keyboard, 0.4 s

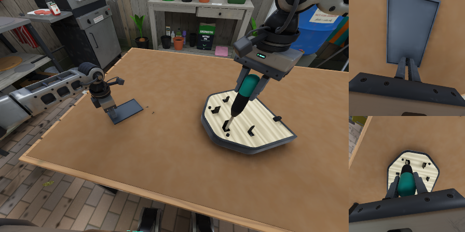R 197 241 289, -1 100 -1, -64 0 77, 35. L -276 463 398, 0 100 0, 58 0 -82, 9. Base. Head 4 50. Camera 486, 0 77 64, 100 0 0

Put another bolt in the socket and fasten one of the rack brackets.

R> r21 x10 L> f8 w1
